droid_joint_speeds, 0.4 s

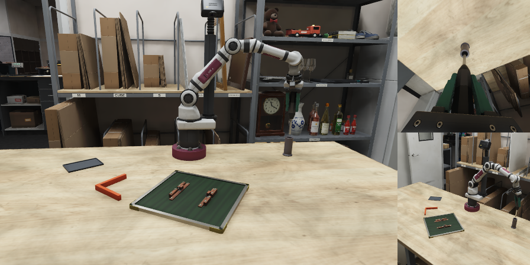R joints -78 34 72 -6 80 -96, 42 500 998, -24 17 -96, -57 -82 0, 33. Camera 1264 -126 1212, -96 13 -25, 13 99 2

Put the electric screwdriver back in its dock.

[0.00, 0.03, 0.09, 0.07, -0.15, 0.01, 0.98]
